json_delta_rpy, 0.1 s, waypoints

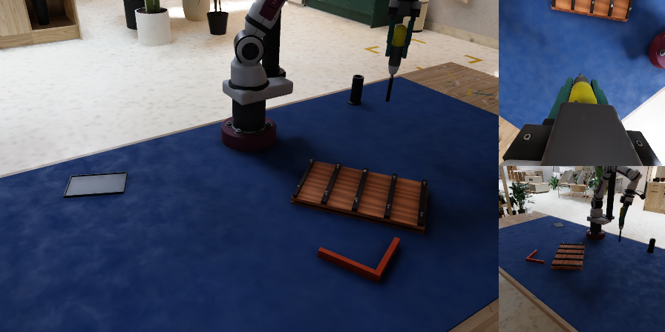R 220 345 278, 13 -15 -98, -77 -64 0, 33. Camera 1036 -634 653, -72 45 -53, 52 85 1

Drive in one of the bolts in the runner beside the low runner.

{"arm": {"position": {"x": 63.2, "y": -100.9, "z": -7.3}, "rotation": {"roll": -0.6, "pitch": -0.3, "yaw": -0.4}, "grip": 0.29}}
